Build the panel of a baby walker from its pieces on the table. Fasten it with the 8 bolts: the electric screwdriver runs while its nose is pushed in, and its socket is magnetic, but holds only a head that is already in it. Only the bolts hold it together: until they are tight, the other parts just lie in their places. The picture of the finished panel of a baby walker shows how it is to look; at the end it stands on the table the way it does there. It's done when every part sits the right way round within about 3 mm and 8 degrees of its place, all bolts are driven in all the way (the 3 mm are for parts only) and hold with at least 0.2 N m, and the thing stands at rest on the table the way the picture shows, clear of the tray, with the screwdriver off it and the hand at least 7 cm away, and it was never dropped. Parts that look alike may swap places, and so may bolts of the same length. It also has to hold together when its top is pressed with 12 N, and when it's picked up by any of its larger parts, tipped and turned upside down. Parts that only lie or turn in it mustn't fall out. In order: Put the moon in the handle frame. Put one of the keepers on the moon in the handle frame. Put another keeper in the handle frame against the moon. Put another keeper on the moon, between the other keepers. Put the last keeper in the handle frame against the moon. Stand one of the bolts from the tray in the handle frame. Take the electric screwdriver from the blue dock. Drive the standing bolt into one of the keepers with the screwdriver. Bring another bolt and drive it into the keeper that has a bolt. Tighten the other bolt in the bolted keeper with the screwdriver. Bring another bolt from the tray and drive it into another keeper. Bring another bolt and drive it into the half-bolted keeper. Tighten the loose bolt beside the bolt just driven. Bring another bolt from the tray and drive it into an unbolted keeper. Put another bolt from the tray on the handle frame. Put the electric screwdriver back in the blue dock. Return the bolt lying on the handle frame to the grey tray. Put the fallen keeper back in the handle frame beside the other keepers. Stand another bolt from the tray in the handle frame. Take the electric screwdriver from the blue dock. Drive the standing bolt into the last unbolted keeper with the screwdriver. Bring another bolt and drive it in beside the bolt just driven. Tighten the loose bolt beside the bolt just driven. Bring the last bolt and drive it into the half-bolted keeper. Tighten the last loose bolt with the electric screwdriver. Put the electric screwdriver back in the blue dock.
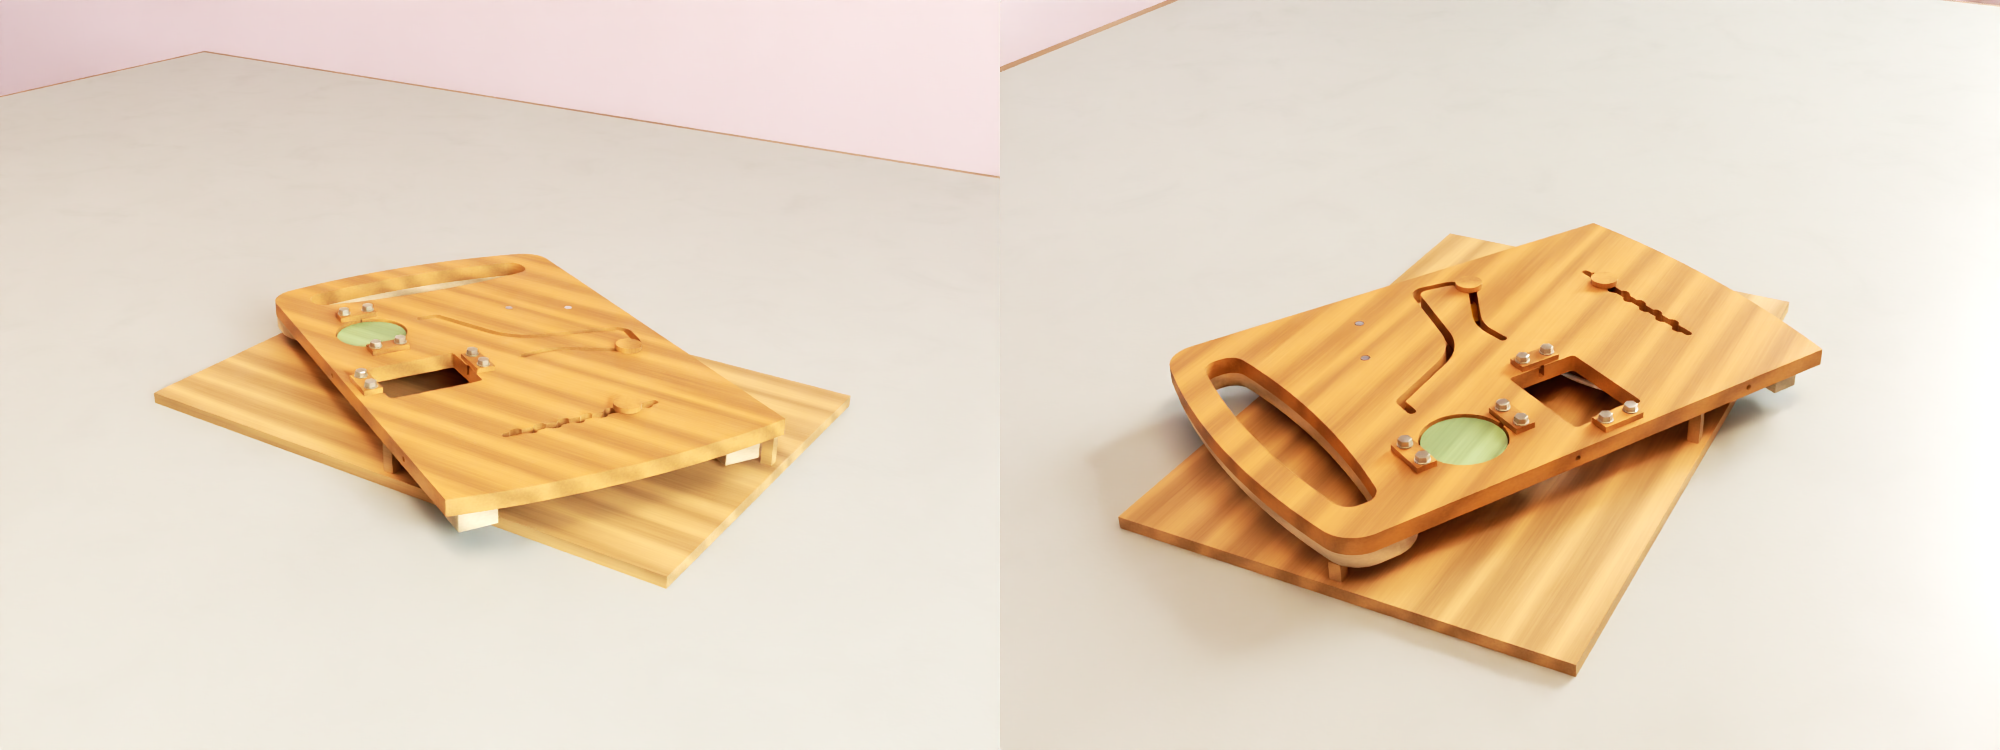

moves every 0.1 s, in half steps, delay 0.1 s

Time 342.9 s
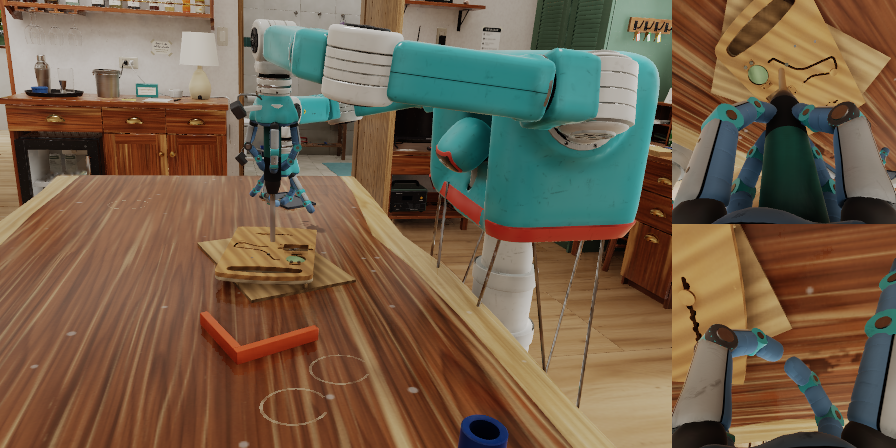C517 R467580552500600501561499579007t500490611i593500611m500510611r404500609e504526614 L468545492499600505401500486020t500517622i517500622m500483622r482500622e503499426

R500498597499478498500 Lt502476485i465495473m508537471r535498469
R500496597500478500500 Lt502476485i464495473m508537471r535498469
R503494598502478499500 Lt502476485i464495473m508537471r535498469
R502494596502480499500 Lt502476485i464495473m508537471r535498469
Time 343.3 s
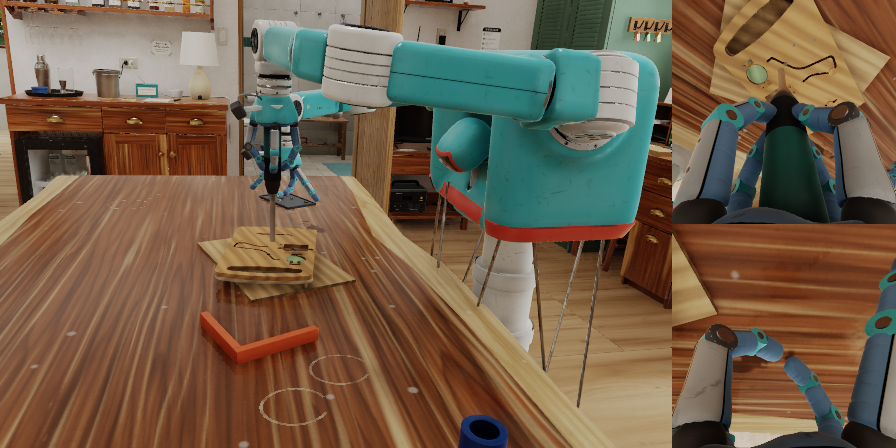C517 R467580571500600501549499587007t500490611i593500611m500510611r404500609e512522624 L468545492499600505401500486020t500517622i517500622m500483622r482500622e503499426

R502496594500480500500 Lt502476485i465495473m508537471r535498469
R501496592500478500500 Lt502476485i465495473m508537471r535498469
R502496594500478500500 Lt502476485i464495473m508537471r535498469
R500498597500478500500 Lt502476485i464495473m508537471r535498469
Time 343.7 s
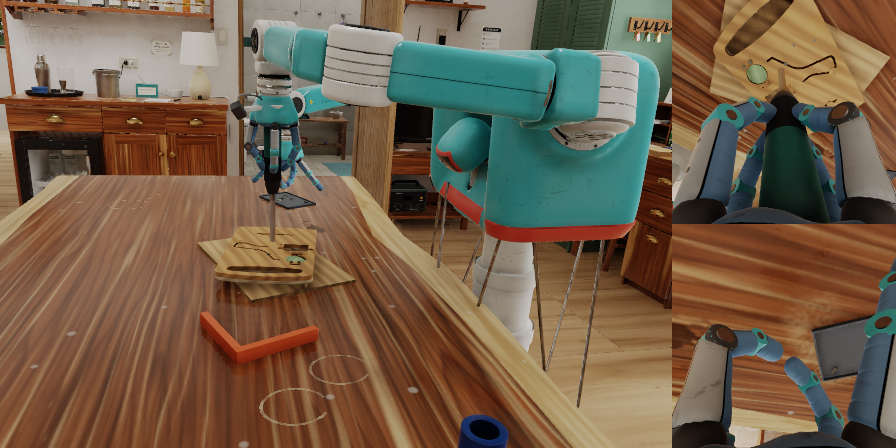C517 R467580592501600502534498594007t500490611i593500611m500510611r404500609e522516634 L468545492499600505401500486020t500517622i517500622m500483622r482500622e503499426

R500500597502478499500 Lt502476485i465495473m508537471r535498469
R502504594502480499500 Lt502476485i465495473m508537471r535498469
R503514592500482500500 Lt502476485i465495473m508537471r535498469
R504524589500486500500 Lt502476485i464495473m508537471r535498469
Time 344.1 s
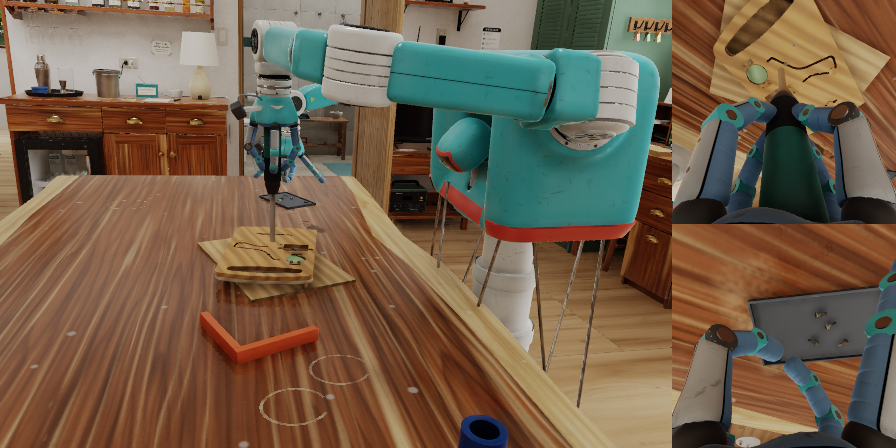C517 R467581613501600502519498598007t500490611i593500611m500510611r404500609e530512639 L468546492499600505401500486020t500517622i517500622m500483622r482500622e503499426

R504528581501488502500 Lt502476485i464495473m508537471r535498469
R502526569501492502500 Lt502476485i465495473m508537471r535498469
R501518548502494499500 Lt502476485i465495473m508537471r535498469
R503512528 Lt502476485i465495473m508537471r535498469
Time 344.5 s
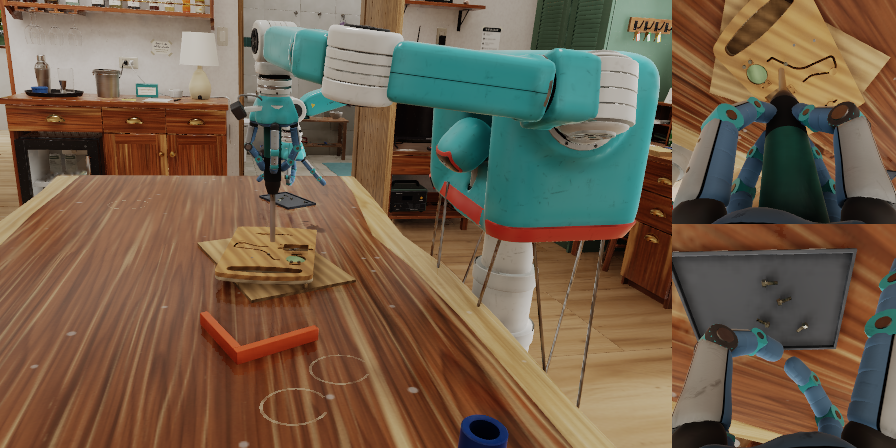C517 R467588629500600502511498599007t500490611i593500611m500510611r404500609e535512641 L468546492499600505401500486020t500517622i517500622m500483622r482500622e503499426

R504504511 Lt502476485i464495473m508537471r535498469
Lt502476485i464495473m508537471r535498469
Lt502476485i465495473m508537471r535498469
Lt502476485i465495474m508537471r535498470
Lt502476485i465495473m508537471r535498469
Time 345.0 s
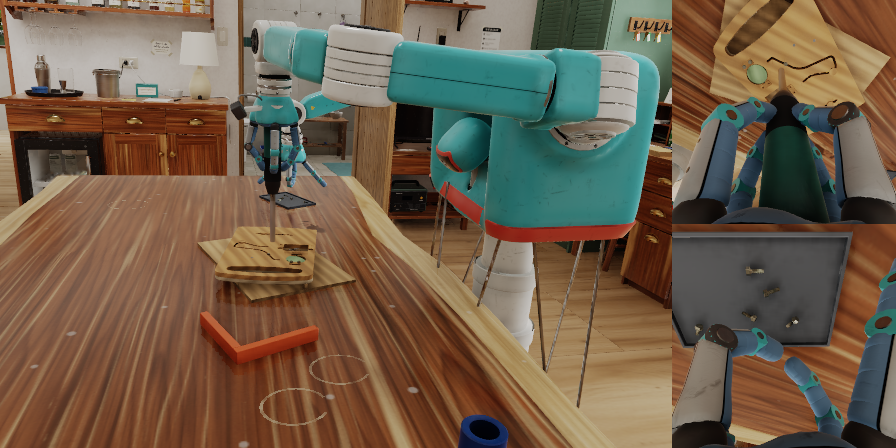C517 R467589632501600503510497599007t500490611i593500611m500510611r404500609e535513641 L468546492499600505401500486020t500517622i517500622m500483622r482500622e503499426

Lt502476485i464495473m508537471r535498469
Lt502476485i464495473m508537471r535498469
Lt502476485i465495473m508537471r535498469
Lt502476485i465495474m508537471r535498470
Lt502476485i465495473m508537471r535498469
Lt502476485i464495473m508537471r535498469
Lt502476485i464495473m508537471r535498469
Lt502476485i465495473m508537471r535498469
Lt502476485i465495474m508537471r535498470
Lt502476485i465495473m508537471r535498469
Lt502476485i464495473m508537471r535498469
Lt502476485i464495473m508537471r535498469
Lt502476484i465495473m508537470r535498469
Lt502476485i465495474m508537471r535498470
Lt502476485i465495473m508537471r535498469
Lt502476485i464495473m508537471r535498469
Lt502476485i464495473m508537471r535498469
Lt502476484i465495473m508537470r535498469
Lt502476485i465495474m508537471r535498470
Lt502476485i465495473m508537471r535498469
Lt502476485i464495473m508537471r535498469
Lt502476485i464495473m508537471r535498469
Lt502476484i465495473m508537470r535498469
Lt502476485i465494474m508537471r535498470
L500496500t502476485i465495473m508537471r535498469
L498500501t502476485i464495473m508537471r535498469
L497506503t502476485i464495473m508537471r535498469
L493512504t502476484i465494473m508537470r535498469
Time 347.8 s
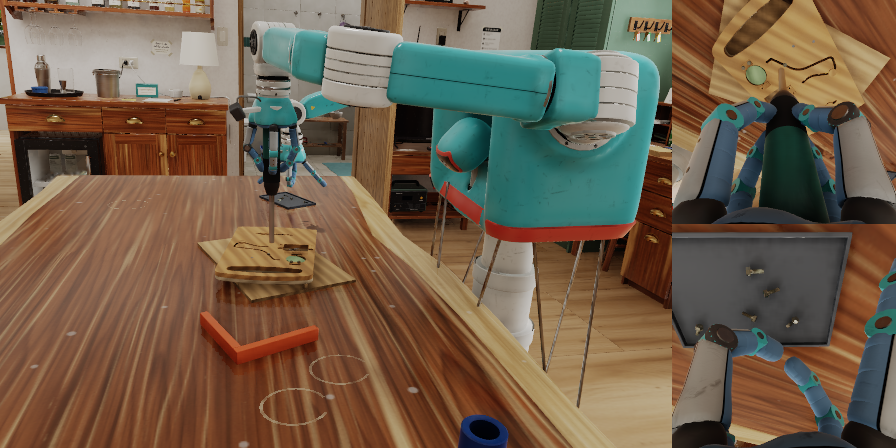C517 R467589632501600503510497599007t500490611i593500611m500510611r404500609e535513641 L468546492499600505401500485020t500517622i517500622m500483622r482500622e503499426

L493516504t502476485i465494474m508537471r535498470
L494514502t502476485i465494473m508537471r535498469
L498510501t502476485i464495473m508537471r535498469
L501506502t502476485i464495473m508537471r535498469
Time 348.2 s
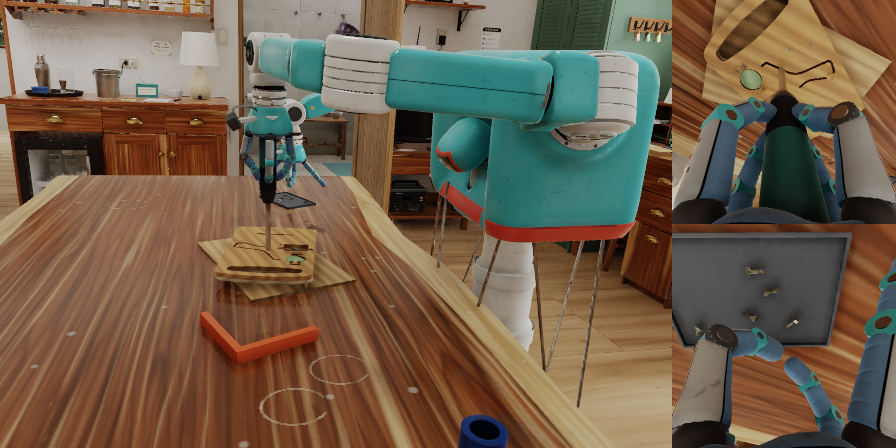C517 R467589632501600503510497599007t500490611i593500611m500510611r404500609e535513641 L466551493499600505401500485020t500517622i517500622m500484622r482500622e503501428

L503502501t502476485i465494474m508537471r535498470
L504502499t502476485i465494474m508537471r535498470
L504502499t502476485i464494473m508537471r535498469
L504504499t502476485i465494474m508537471r535498470
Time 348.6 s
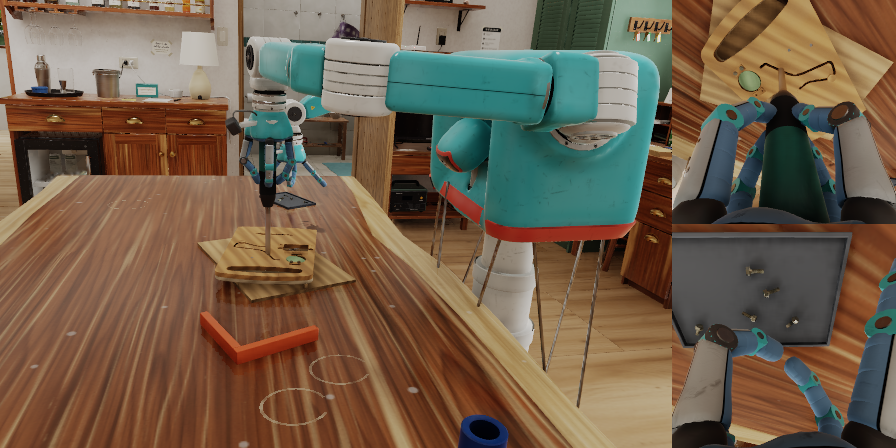C517 R467589632501600503510497599007t500490611i593500611m500510611r404500609e535513641 L466552493499600505401500485020t500517622i517500622m500484622r482500622e503502427

L504506499t502476485i465494474m508537471r535498469
L502506499t502476485i465494475m508537471r535498469
L502506499t502476484i465494474m508537471r535498469
Lt502476484i465494474m508536471r535498469
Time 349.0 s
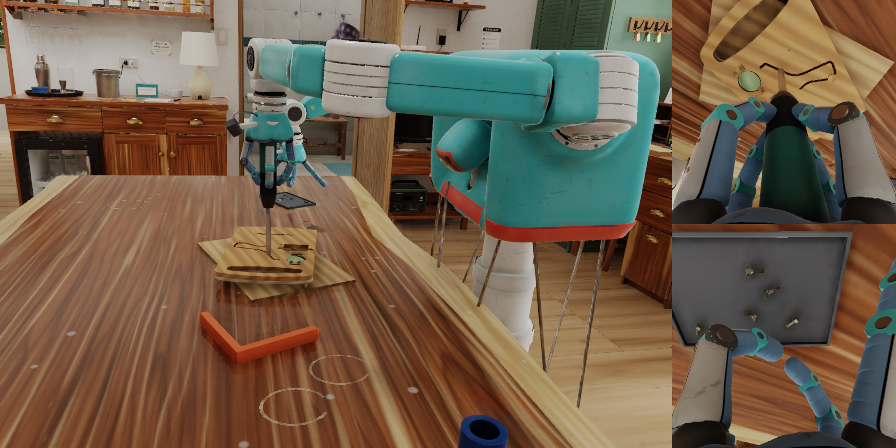C517 R467589632501600503510497599007t500490611i593500611m500510611r404500609e535513641 L466553493499600505401500485020t500517622i517500622m500484622r482500622e503503427

L502506499t502476484i466494475m508536472r535498469
Lt502476484i466494476m508536471r535498469
Lt502476485i465494475m508537471r535498470
Lt502476485i465494475m508537471r535498470
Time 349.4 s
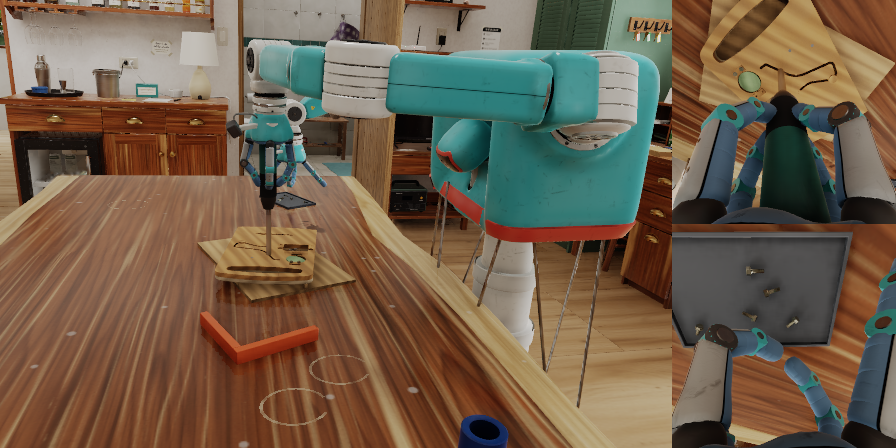C517 R467589632501600503510497599007t500490611i593500611m500510611r404500609e535513641 L466553493499600505401500485020t500517622i517500622m500484622r482500622e503503427

L502502499t502476485i466494475m508536472r535498470
Lt502476484i465494474m508536471r535498469
Lt502476485i465494474m508537471r535498470
Lt502476484i466494475m508537471r535498469
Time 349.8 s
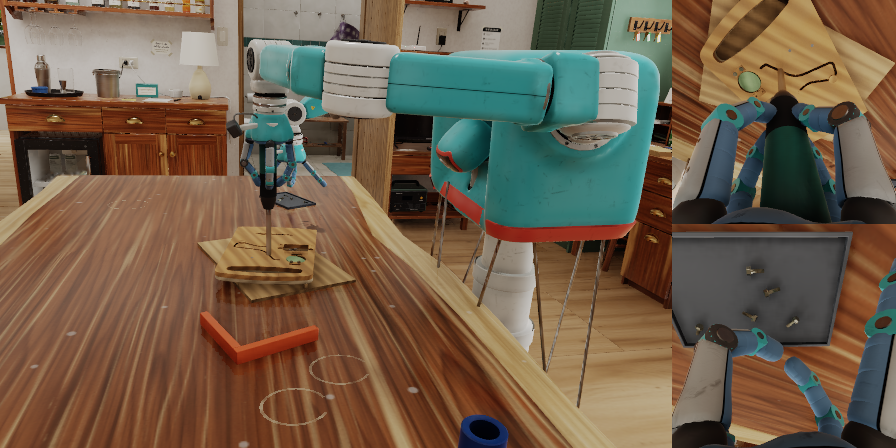C517 R467589632501600503510497599007t500490611i593500611m500510611r404500609e535513641 L466553493499600505401500485020t500517622i517500622m500484622r482500622e503503427

Lt502476484i466494475m508536471r535498469
Lt502476484i465494474m508536471r535498469
L502498499t502476485i465494475m508536472r535498470
L502488499t502476485i466494475m508537471r535498470
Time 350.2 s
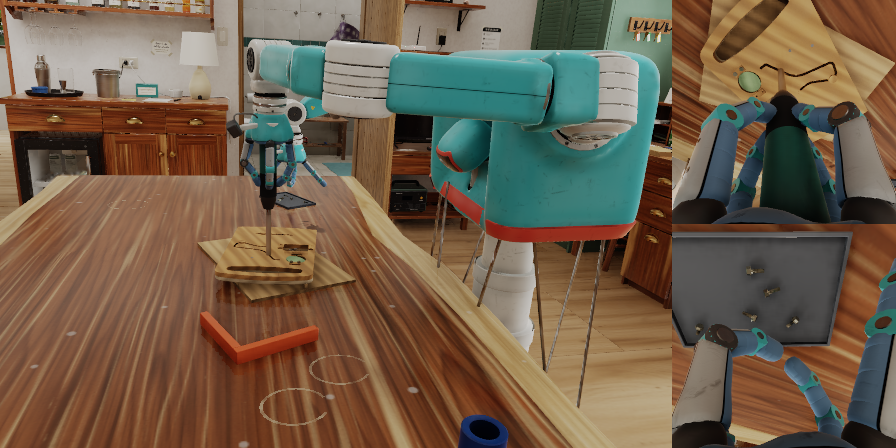C517 R467589632501600503510497599007t500490611i593500611m500510611r404500609e535513641 L466553493499600505401500485020t500517622i517500622m500483622r482500622e503503427

L506476500t502476485i465494475m508537471r535498470
L516462503t502476485i464494473m508537471r535498470
L532458506t502476485i464494473m508537471r535498470
L547472508t502476484i464494473m508536471r535498469
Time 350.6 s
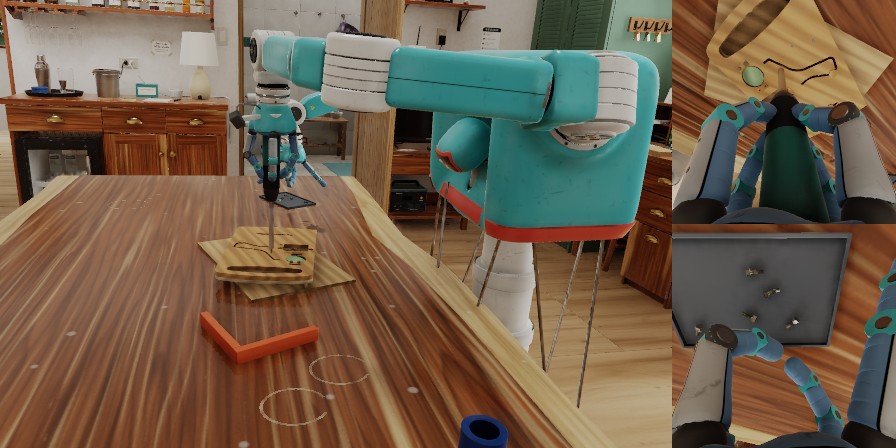C517 R467589632501600503510497599007t500490611i593500611m500510611r404500609e535513641 L469548493499600505401500485020t500517622i517500622m500483622r482500622e503501427

L556488509t502476484i465494473m508537471r535498469
L555496507t502476485i465494474m508537471r535498470
L546498504t502476485i465494474m508537471r535498470
L528502501t502476484i464494473m508537471r535498469
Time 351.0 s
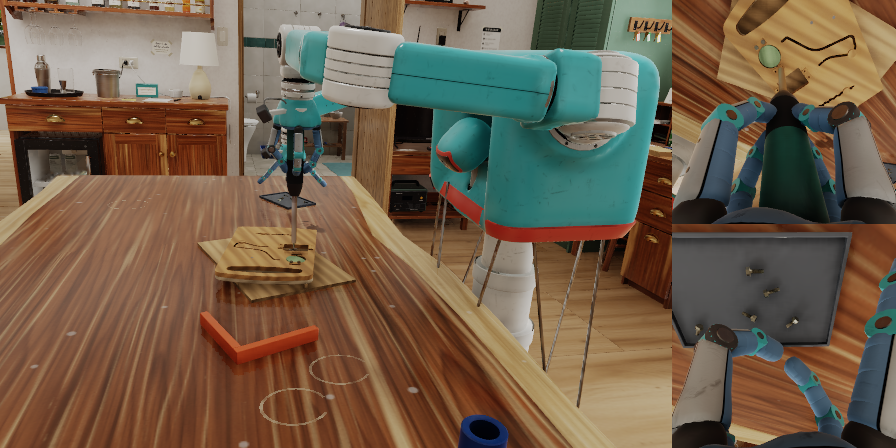C517 R467589632501600503510497599007t500490611i593500611m500510611r404500609e535513641 L480547495499600505401500486020t500517622i517500622m500483622r482500622e503499424

L511504503t502476484i464494472m508537471r535498469
L503504501t502476484i464494473m508537471r535498469
Lt502476484i465494473m508537471r535498469
L502498499t502476484i465494473m508537471r535498469
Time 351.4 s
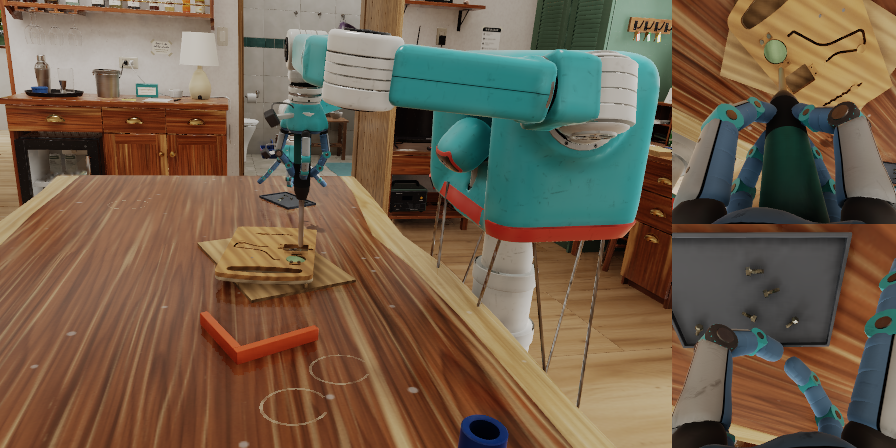C517 R467589632501600503510497599007t500490611i593500611m500510611r404500609e535513641 L482549495499600505401500485020t500517622i517500622m500483622r482500622e503500423

Lt502476484i465494473m508537471r535498469
Lt502476484i465494473m508536471r535498469
L501496502t502476484i465494473m508536471r535498469
Lt502476485i465494474m508537471r535498470
Lt502476485i465494474m508537471r535498470
